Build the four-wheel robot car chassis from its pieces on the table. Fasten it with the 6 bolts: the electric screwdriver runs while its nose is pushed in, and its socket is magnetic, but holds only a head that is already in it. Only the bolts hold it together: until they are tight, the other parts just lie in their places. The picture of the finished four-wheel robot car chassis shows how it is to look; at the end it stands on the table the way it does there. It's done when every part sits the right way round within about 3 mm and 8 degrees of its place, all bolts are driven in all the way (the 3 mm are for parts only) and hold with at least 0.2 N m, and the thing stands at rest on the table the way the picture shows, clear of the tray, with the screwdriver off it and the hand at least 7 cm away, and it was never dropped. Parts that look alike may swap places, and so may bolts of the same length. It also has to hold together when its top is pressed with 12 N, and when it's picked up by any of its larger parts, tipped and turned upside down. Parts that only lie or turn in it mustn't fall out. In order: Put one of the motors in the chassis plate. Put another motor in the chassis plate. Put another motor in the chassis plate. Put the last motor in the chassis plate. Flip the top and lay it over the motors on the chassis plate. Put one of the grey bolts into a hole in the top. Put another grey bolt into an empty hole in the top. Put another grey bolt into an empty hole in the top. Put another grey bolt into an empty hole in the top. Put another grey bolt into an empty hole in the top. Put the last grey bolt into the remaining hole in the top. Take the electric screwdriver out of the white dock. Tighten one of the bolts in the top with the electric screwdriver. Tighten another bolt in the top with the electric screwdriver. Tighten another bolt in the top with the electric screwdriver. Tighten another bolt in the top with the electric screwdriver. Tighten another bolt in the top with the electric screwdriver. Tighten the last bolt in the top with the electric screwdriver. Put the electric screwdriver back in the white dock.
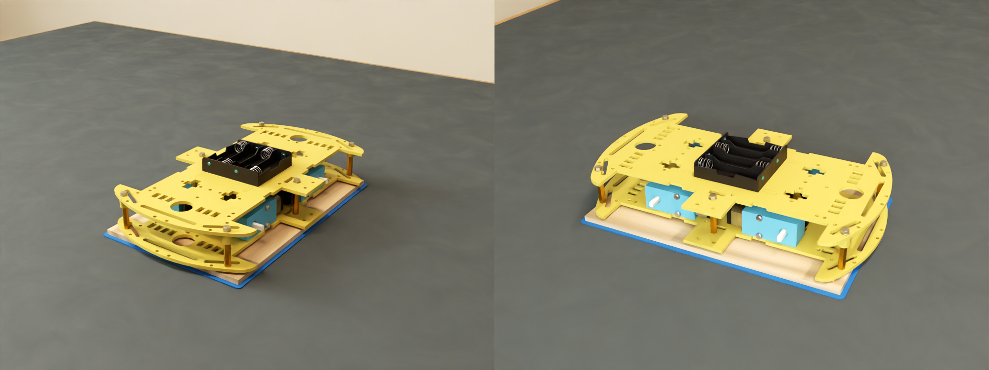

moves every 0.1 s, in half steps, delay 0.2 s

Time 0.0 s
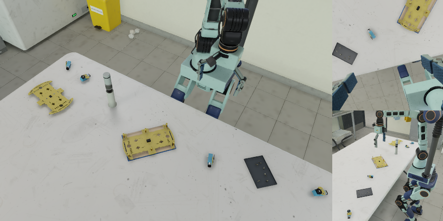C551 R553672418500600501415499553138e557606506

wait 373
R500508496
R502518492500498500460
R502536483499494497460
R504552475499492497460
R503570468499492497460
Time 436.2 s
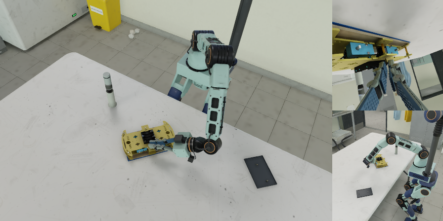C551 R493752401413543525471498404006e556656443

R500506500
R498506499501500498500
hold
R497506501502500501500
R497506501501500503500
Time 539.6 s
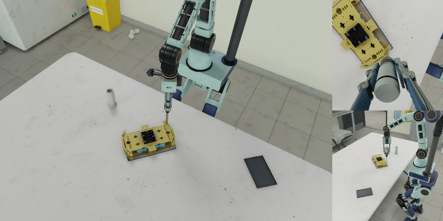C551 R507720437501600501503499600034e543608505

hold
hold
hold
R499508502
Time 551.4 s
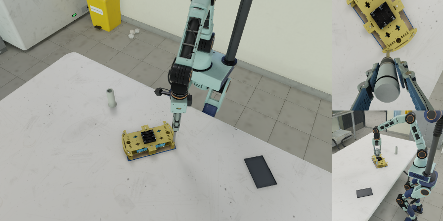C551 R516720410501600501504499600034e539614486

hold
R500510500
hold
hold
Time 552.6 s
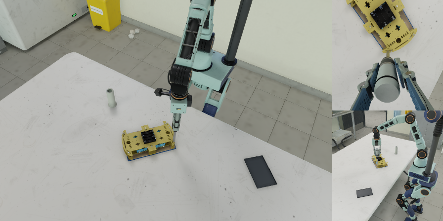C551 R516720410500600501503499600034e539614486

hold
hold
hold
hold
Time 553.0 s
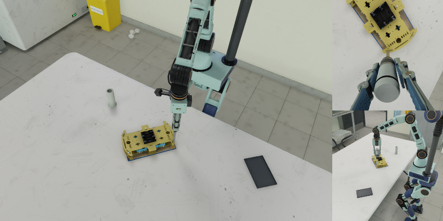C551 R516720410500600501504499600034e539614486

hold
hold
hold
hold
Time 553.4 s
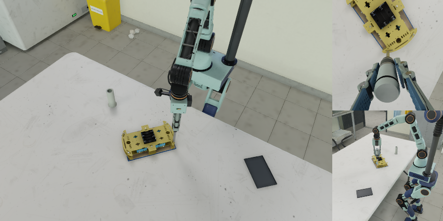C551 R516720410500600501504499600034e539614486

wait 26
R500506500
R500502500
R500496500
R500490500
R496482500
R488472498
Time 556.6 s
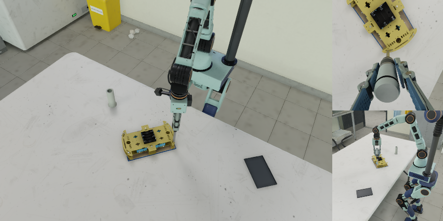C551 R516719410501600501504499600034e540614487

R467472494
R448482491
R429492485
R418498484
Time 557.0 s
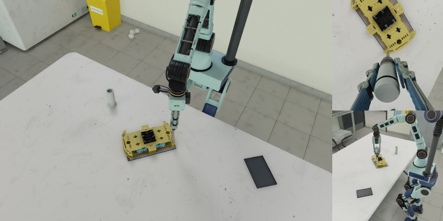C551 R511715409501600501504499600034e538615486

R423502484
R439504488e466518482
R463504492
R480504496
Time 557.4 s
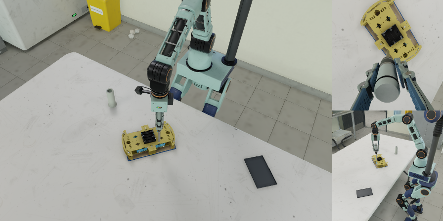C551 R495715406501600501504499600034e530619481

hold
R498498499
hold
hold
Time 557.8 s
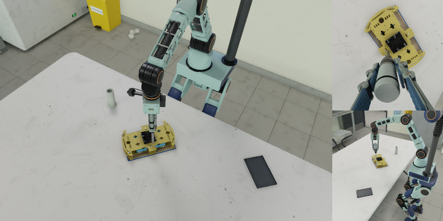C551 R491716405501600501504499600034e529620480

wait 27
R499498497
R497500492
R498504487
R498506487
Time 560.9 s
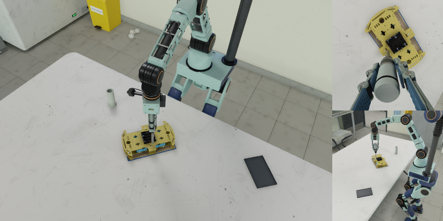C551 R491716405501600501504499600034e529620480

R498508490
R498508495
R498508499
R497508501
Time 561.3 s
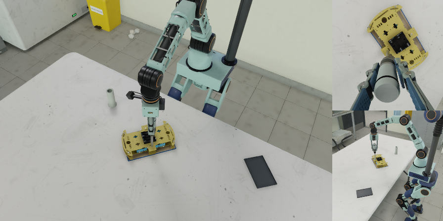C551 R490718402501600501504499600034e527622477

R497508501
R498510499
R498510499
R497510501
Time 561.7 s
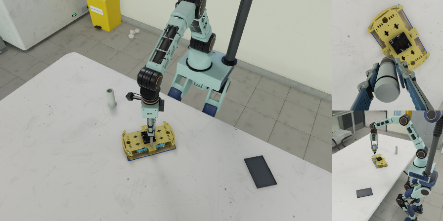C551 R490719402501600501504499600034e527623477

hold
hold
hold
hold
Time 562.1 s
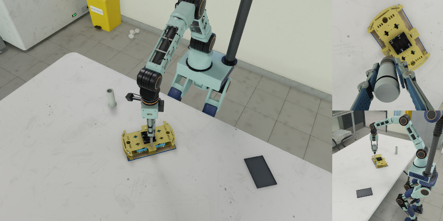C551 R490719402501600501504499600034e527623477

R500510500
hold
hold
hold
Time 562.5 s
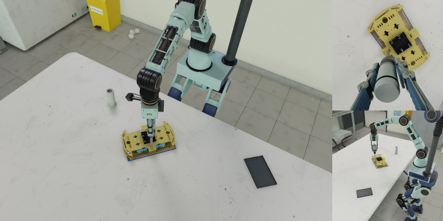C551 R490719402501600501504499600034e527623476

hold
hold
R500510500
hold
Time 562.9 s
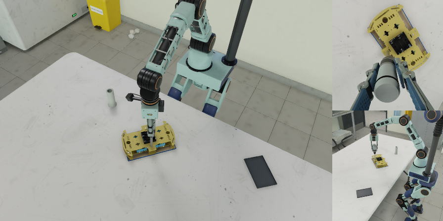C551 R490719402501600501504499600034e527623476

hold
R500508500
hold
hold
